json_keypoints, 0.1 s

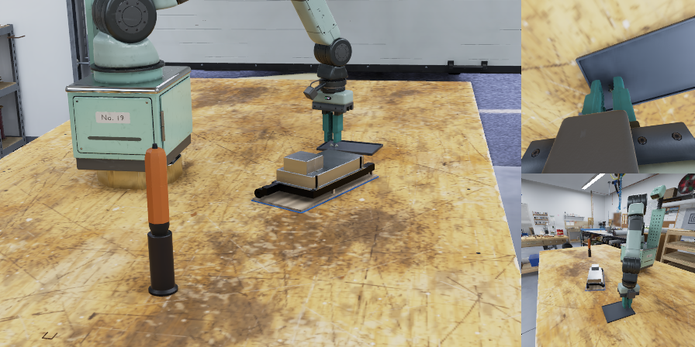R 417 312 26, 0 0 -100, 92 -38 0, 16. Camera 637 -1728 570, -19 94 -30, 98 19 -2
{"arm": {"points": [416.5, 311.0, 146.1, 400.5, 318.4, 26.0, 433.5, 304.7, 26.1]}}

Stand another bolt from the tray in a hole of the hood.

{"arm": {"points": [416.4, 310.8, 146.1, 401.8, 317.7, 26.1, 432.1, 305.1, 26.2]}}
